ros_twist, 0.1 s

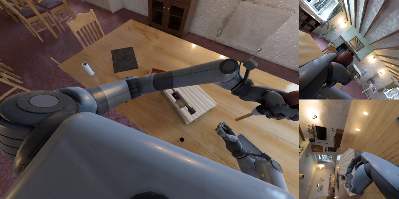R 363 -275 98, 24 93 28, 86 -8 -50, 0, tips 18 39 107, 24 51 109, 6 44 68, -13 41 60. L 306 -309 383, -91 -42 1, -42 91 0, 0, tips 38 -58 105, 24 -37 70, 6 -36 70, -12 -32 64. Base. Head 21 62. Camera 110 23 648, 44 17 -88, 36 -93 0

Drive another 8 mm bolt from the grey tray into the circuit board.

right_twist: {linear: {x: -0.005, y: 0.001, z: 0.067}, angular: {x: -0.10, y: 0.02, z: 0.41}}
right_gripper: {position: 0.001}
right_thumb: {thumb_x: 0.000, thumb_y: 0.000, thumb_z: 0.000}
right_index: {index_x: 0.000, index_y: 0.000, index_z: 0.000}
right_middle: {middle_x: 0.000, middle_y: 0.000, middle_z: 0.000}
right_ring: {ring_x: 0.000, ring_y: 0.000, ring_z: 0.000}
left_twist: {linear: {x: 0.007, y: 0.001, z: -0.088}, angular: {x: 0.00, y: 0.00, z: 0.00}}
left_gripper: {position: 0.000}
left_thumb: {thumb_x: 0.000, thumb_y: 0.000, thumb_z: 0.000}
left_index: {index_x: 0.000, index_y: 0.000, index_z: 0.000}
left_middle: {middle_x: 0.000, middle_y: 0.000, middle_z: 0.000}
left_ring: {ring_x: 0.000, ring_y: 0.000, ring_z: 0.000}
cmd_vel: {linear: {x: 0.000, y: 0.000}, angular: {z: 0.00}}
head: {pan: 0.00, tilt: 0.00}
